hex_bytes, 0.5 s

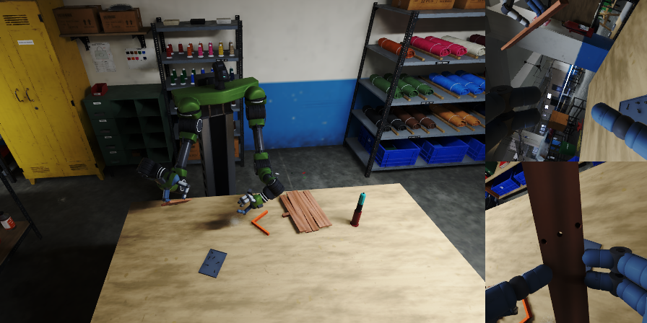R -296 890 963, 47 64 -60, -87 43 -23, 27, tips 0 -21 127, 12 23 130, -12 23 130. L -38 1031 1066, -85 -10 -53, -19 97 13, 45, tips 0 32 129, 12 -30 130, -12 -30 131. Base. Camera 2000, -1 57 82, 100 1 0

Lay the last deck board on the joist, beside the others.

805817805800800800E798008008008008008008008008007FC80680F800800800A508008008008008008008008008005DF1B96AD
